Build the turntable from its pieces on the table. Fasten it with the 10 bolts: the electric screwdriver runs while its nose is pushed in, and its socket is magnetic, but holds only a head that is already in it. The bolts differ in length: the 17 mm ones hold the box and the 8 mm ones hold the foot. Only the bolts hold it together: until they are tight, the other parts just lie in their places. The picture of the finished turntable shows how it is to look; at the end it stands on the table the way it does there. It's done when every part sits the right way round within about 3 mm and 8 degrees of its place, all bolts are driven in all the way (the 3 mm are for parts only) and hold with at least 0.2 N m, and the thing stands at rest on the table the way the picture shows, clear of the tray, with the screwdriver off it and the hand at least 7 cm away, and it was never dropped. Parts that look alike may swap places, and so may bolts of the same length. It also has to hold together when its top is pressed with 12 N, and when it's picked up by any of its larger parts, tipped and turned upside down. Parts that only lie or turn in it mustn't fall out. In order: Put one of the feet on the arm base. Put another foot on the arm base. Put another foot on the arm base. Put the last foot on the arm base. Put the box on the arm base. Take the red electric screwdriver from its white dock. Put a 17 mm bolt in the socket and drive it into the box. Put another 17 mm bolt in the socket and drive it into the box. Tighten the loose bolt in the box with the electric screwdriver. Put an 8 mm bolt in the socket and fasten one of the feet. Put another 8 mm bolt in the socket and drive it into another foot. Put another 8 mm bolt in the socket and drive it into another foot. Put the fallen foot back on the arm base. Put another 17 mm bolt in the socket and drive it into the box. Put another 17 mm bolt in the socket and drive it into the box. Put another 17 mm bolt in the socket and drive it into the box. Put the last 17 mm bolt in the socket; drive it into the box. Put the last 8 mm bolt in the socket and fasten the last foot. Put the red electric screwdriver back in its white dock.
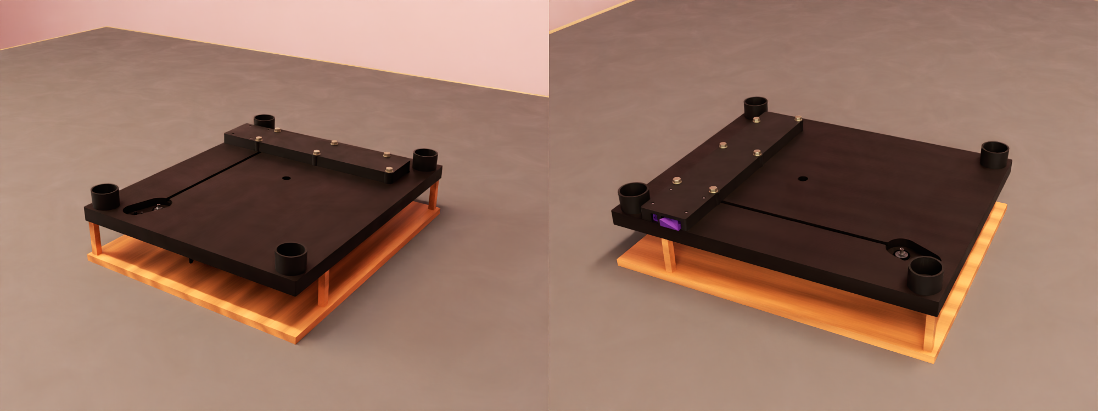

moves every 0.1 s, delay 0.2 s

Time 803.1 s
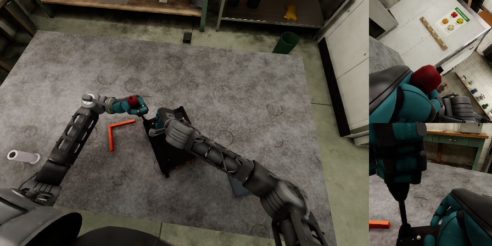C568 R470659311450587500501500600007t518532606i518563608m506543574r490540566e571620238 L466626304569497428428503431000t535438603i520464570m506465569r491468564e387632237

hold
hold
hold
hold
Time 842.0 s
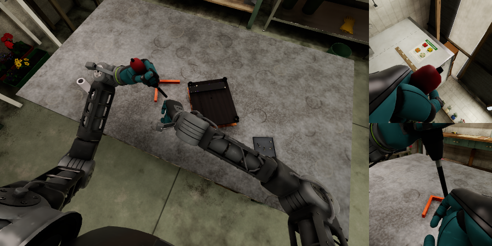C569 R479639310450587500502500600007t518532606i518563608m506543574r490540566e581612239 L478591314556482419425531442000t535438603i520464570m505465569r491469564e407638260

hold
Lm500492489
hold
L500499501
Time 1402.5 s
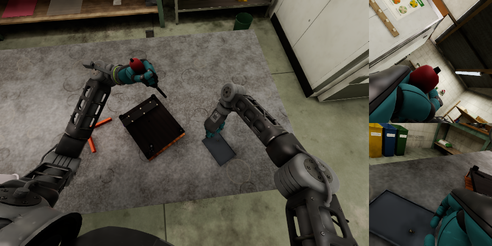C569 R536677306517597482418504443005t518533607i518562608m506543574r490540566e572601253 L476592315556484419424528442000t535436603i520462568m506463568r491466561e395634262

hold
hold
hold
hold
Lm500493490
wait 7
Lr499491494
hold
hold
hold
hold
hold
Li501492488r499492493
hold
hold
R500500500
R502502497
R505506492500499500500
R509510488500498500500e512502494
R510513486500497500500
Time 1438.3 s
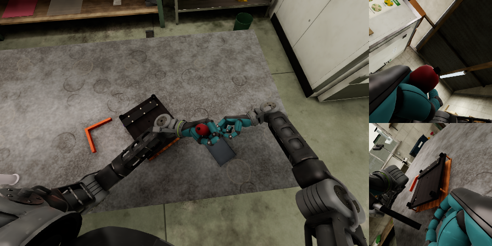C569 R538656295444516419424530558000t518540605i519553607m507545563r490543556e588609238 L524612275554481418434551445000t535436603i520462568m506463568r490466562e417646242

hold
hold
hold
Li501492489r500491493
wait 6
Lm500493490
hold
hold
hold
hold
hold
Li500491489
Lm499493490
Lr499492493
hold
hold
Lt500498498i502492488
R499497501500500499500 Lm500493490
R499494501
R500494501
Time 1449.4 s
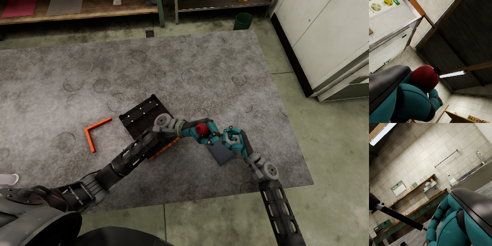C569 R537655298406518530523465591000t519542605i520552606m507545563r490543556e583637175 L523612275554482418433551445000t535436603i520462568m505463568r491466561e417646243

Rt500505497i500495498 Lm500492490
hold
hold
Li501492489
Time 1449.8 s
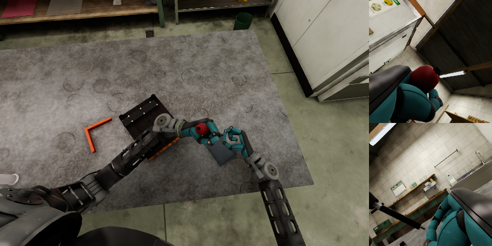C569 R537656297406518530523466591000t518542606i519552607m507545563r490543556e583637175 L523612275554482418433550445000t535436603i520462568m505463568r491466561e417646243

Rt500506497 Lm501492490
hold
hold
Ri501495497
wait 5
Lm500492490
hold
hold
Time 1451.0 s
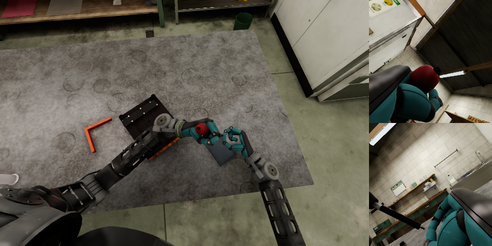C569 R538656297406518530523466591000t518542606i519551607m507545563r490543556e583637175 L523612275554482418433550445000t535436603i520462568m506463568r491466561e417646243

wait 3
Li500491489r499491494
Lm499492490
hold
hold
Lt500498499
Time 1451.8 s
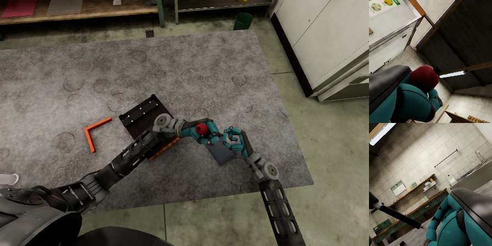C569 R538656297406518530523466591000t518542606i519551607m507545563r490543556e583637175 L523612275554482418433550445000t534436603i519462568m505463568r490466562e417646243

Li502492488m500493490
hold
Lt499497498m501493490r499492493
Lt499498498
Lt499499499
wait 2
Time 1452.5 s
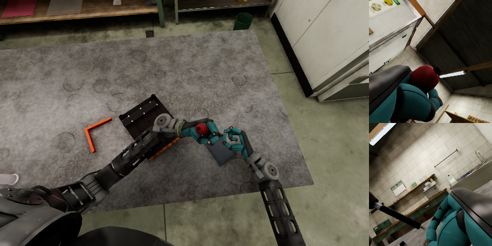C569 R538656297406518530523466591000t518542606i519551607m507545563r490543556e583637175 L523612275554482418433550445000t535436602i520462568m506463568r490466562e417646243

Lr500491493
hold
hold
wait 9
Lm500493490
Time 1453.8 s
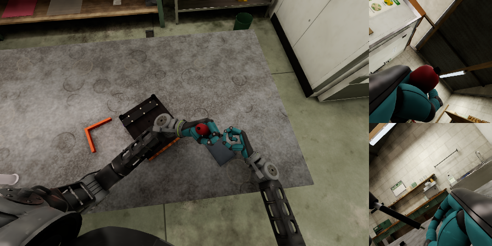C569 R538656297406518530523466591000t518542606i519551607m507545563r490543556e583637175 L523612275554482418433550445000t535436602i520462568m506463568r491466562e417646243

hold
hold
hold
Lr499492493
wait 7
Li501491489
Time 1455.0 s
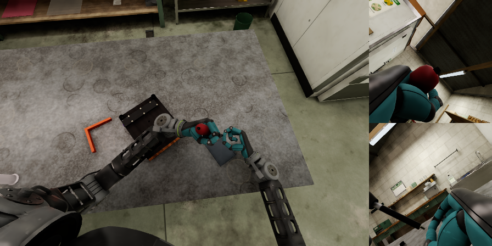C569 R538656297406518530523466591000t518542606i519551607m507545563r490543556e583637175 L523612275554482418433550445000t535436602i520462568m506463568r491466561e417646243

Lm499493490
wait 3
Lt500498499m500493490
Lr499491493
Rt500501498i500499499m500499503r500499502
Rt499494501i499506500r500499505 Lt499497499
Rt500490501i499511501m499499509r500497507 Lm501493490
Rt500490502m499499508r500498507
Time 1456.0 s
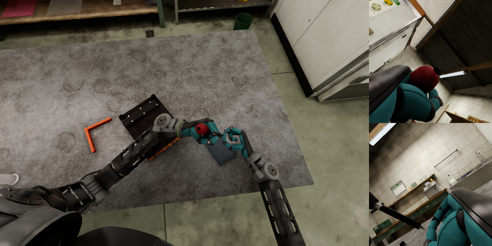C569 R538656297406518530523466591000t518542606i519552607m507545563r490543557e583637175 L523612275554482418433550445000t535436602i520462568m505463568r490466561e417646243

Rt500494500r500499505 Lt499498499
Rm500500502 Lt499499499
Rm500500502
hold
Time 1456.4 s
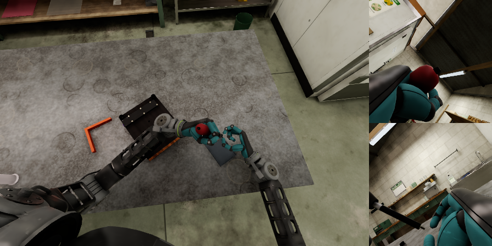C569 R538656297406518530523466591006t518532607i518562608m506543573r490540565e583637175 L523612275554482418433550445000t535436603i520462568m506463568r490466561e417646243

Li501492488
hold
R503500500 L499497500
R506499499 L497494500
R511497498 L495491499
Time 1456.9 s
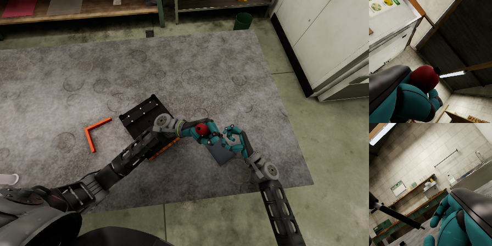C569 R538656297406518530523466591007t518531607i518563608m506543574r490540566e583637175 L523612275554482418433550445000t535436603i520462568m506463568r490466561e417646243

R513494497 L495486498r500491494
R508483497 L497477500m500493490
R503472499 L500469502
R502467500 L502466502
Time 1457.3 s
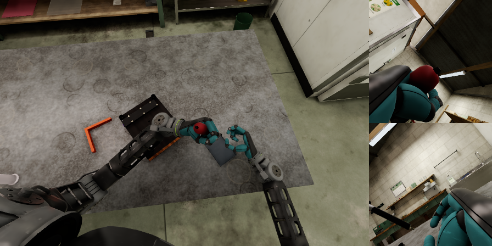C569 R542655297406518530523466591007t518531607i518563608m506543574r490540566e585636174 L522608275554482418433550445000t535436603i520462568m506463568r491466562e415646243

R502470500e517488498 L502470501
R501483500 L501482500
R500495500
hold
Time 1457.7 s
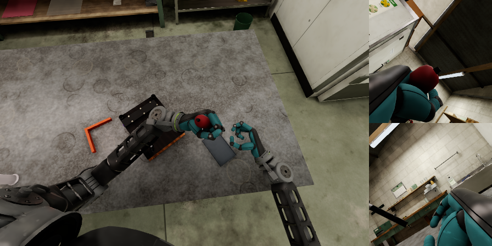C569 R543642296406518530523466591007t518531607i518563608m506543574r490540566e591631172 L522595275554482418433550445000t535436603i520462568m506463568r491466562e415645247

R500500500 Lr499492493
hold
hold
hold
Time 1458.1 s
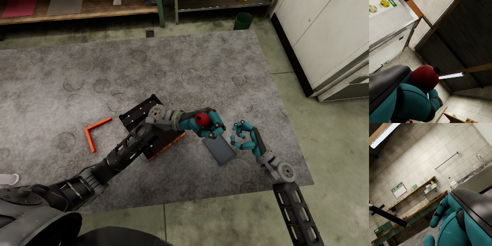C569 R543641296406518530523466591007t518531607i518563608m506543574r490540566e592631172 L522594275554482418433550445000t535436603i520462568m506463568r491466562e415645248

hold
B496498500
B485491500
B472484500
B464479499
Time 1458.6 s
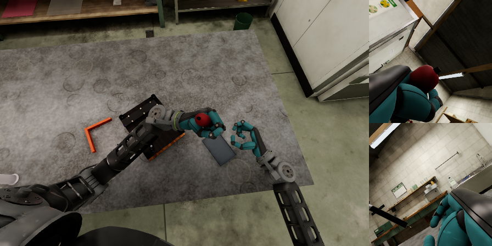C569 R543641296406518530523465591007t518531607i518563608m506543574r490540566e592631172 L522594275554482418433550445000t535436603i520462568m506463568r491466562e415645247

B465479499
B474485500
hold
hold
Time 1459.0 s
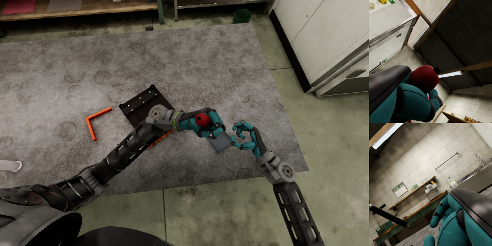C569 R542641293406518530522466591007t518531607i518563608m506543574r490540566e592631171 L522594273554481418433550445000t535436603i520462568m506463568r491466562e415645246

hold
hold
hold
hold
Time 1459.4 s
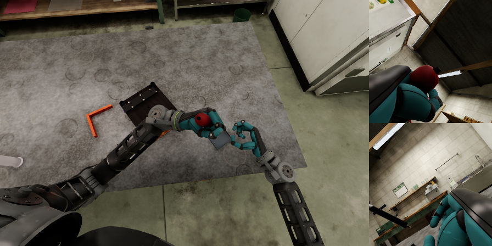C570 R541644290407517532524465591007t518531607i518563608m506543574r490540566e588634164 L519597269552482417432551446000t535436603i520462568m506463568r491466562e413648243

hold
hold
Li502492489m499493490
hold
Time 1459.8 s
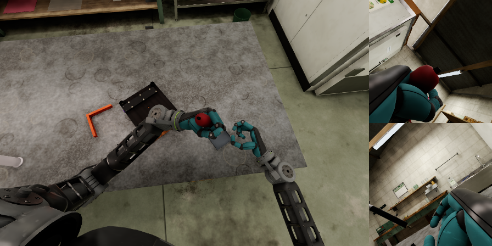C570 R541644289407518532524466591007t518531607i518563608m506543574r490540566e588634165 L519597269552482417432550446000t535436603i520462568m506463568r491466562e412648243

hold
Lm500493490
hold
hold
hold
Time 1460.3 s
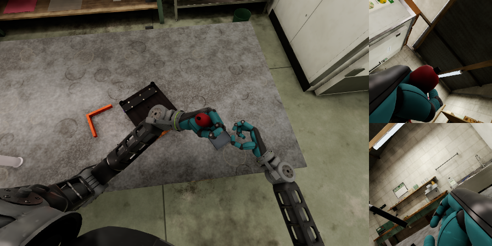C570 R541644289407518532524466591007t518531607i518563608m506543574r490540566e588634165 L519597269552482417432550446000t535436603i520462568m505463568r491466562e412648243

hold
Li501492489
R503499500497497496500
R507498500495495493500
R510497501494494491500 Lm501493490
R506498501494494491500 L499500500
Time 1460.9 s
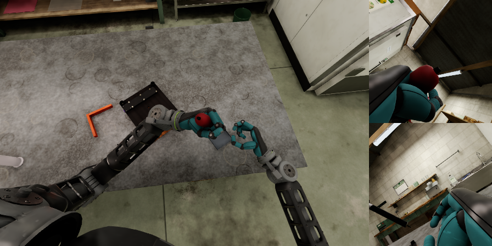C570 R541644289407522528520467592007t518531607i518563608m506543574r490540566e590632165 L519597269552482417432550446000t535436603i520462568m505463568r491466562e413648243

R494501502494494491500 L491503501500498503500
R480506504494494491500 L482507503499497505500
R466510507495494490500 L471510506498495508500
R457512509495494490500 L464512509497494510500
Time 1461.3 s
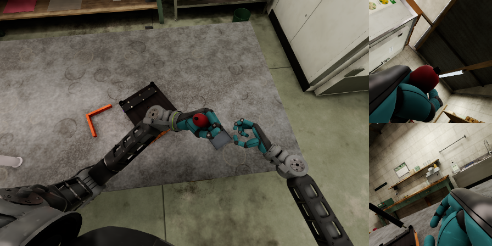C570 R541645289408536518508474596007t518531607i518563608m506543574r490540566e600623170 L517598269554482418432548445000t535436603i520462568m506463568r491466562e410648243

R450512508495494490500e508487541 L462513509496493510500
R447512506496494490500 L463514509496493510500
R449510505496494490500 L465515508496493510500m500493490
R450509504496494490500e498481551 L465514509496494510500
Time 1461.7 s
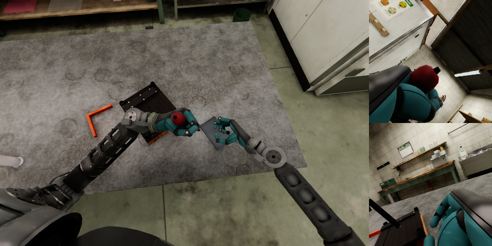C570 R522650293414550506496481598007t518531607i518563608m506543574r490540566e605618184 L503603273564486424432535436000t535436603i520462568m506463568r491466562e394644237

R449509503497494490500 L464513509496494509500
R447510502497494490500 L464512508496494509500
R445510501497495490500 L464514506495493510500
R445508503497495489500 L464514506495493510500e475475478
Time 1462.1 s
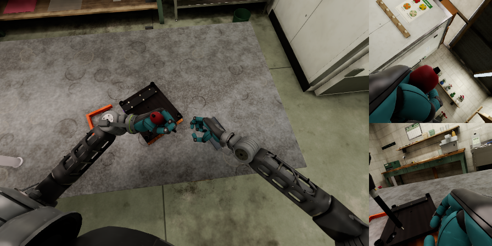C570 R501655294422562496485487598007t518531607i518563608m506543574r490540566e603613204 L488610278573491432435521427000t535436603i520462568m506463568r491466562e379635228

R447507502498497488500 L465513507495494509500
R450507500500499488500 L467512509495494508500
R463509498500501488500 L476515506496495506500
R478510497500501488500 L487518502498498504500i501491488
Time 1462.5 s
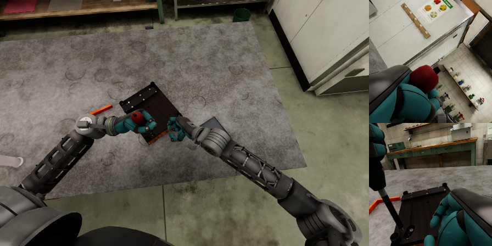C570 R478659295433573489478494597007t518531607i518563608m506543574r490540566e588622217 L473616281580496440441507420000t535436603i520462568m506463568r491466562e369626218

R490508498500501487500e485500513 L497517501500499502500
R495504499500501488500 L500513501
R496501499500500492500 L500507501
R498501499500500496500 L500502500m499493489
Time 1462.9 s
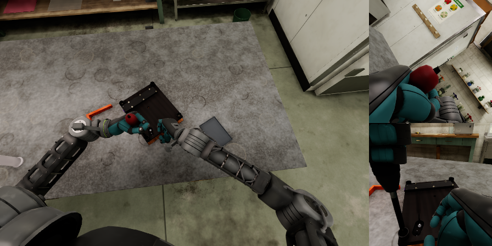C570 R470663294447584489478499598007t518531607i518563608m506543574r490540566e577626224 L468623283583498444444501417000t535436603i520462568m506463568r491466562e367623213

hold
hold
hold
Lm500493490
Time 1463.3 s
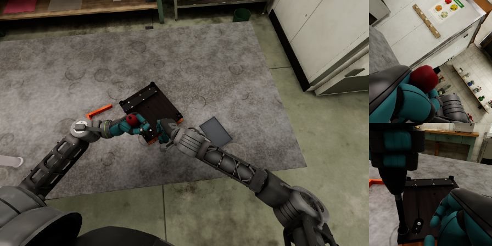C570 R469663294452587489479500598007t518531607i518563608m506543574r490540566e575625226 L468625283583498444444501417000t535436603i520462568m505463568r491466562e368623213

L500500500500500501500t499498499
Lt499497498
hold
Lm501493490
Lt500498499
Lt500499499
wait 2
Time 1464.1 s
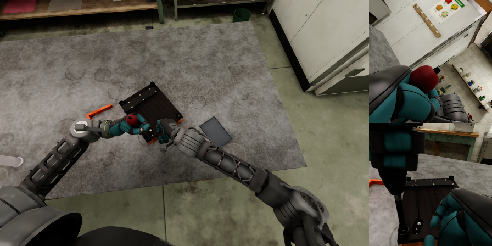C570 R469663294452587489479500598007t518531607i518563608m506543574r490540566e575625226 L468625283583498444444501417000t535436602i520462568m506463568r491466562e368623213

Lt499498499
hold
Lr500491493
Lt499497499
hold
Lt499498499
Lm500492490
Lt500499499
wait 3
Lt499498499
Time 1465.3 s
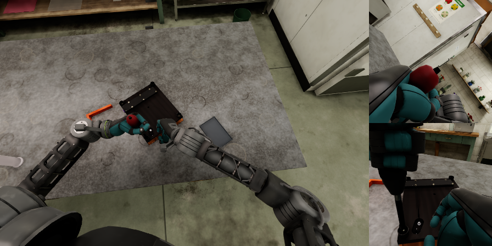C570 R469663294452587489479500598007t518531607i518563608m506543574r490540566e575625226 L468625283583498444444501417000t535436603i520462568m506463568r491466562e368623213

hold
hold
Lt499497498m499493490r499492493
Lt499498499
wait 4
